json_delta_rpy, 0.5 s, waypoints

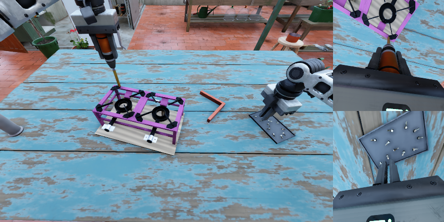R 451 -395 39, 0 0 -100, -99 -16 0, 7. L 559 196 242, 0 -1 -100, -3 100 -1, 34. Base. Head 0 50. Camera 117 0 469, 64 0 -76, 0 -100 0

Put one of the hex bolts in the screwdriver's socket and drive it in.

{"right": {"position": {"x": 0.2, "y": 0.1, "z": -0.2}, "grip": 0.08}, "left": {"position": {"x": 1.1, "y": 0.0, "z": -5.0}, "rotation": {"roll": 0.1, "pitch": 0.3, "yaw": 0.0}, "grip": 0.22}, "base": {"forward": -0.1, "left": 0.0, "turn_left": 0.0}}
